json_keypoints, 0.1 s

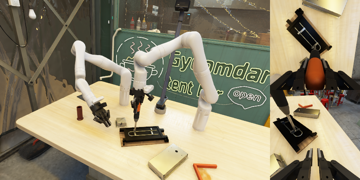R 492 -216 863, 13 79 -60, 99 -17 0, 12. L 414 -53 988, 0 0 -100, 100 -8 0, 35. Camera 1173 251 1484, -83 -36 -42, -43 90 8
{"right": {"points": [476.2, -310.8, 935.1, 476.7, -213.6, 863.0, 508.2, -219.1, 862.9]}, "left": {"points": [414.0, -53.0, 1108.5, 440.9, -55.4, 988.4, 386.3, -50.9, 988.5]}}

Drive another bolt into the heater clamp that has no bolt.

{"right": {"points": [476.4, -310.8, 935.0, 476.7, -213.5, 863.0, 508.2, -218.9, 862.9]}, "left": {"points": [413.8, -52.6, 1102.6, 435.9, -55.0, 982.5, 390.7, -51.3, 982.7]}}
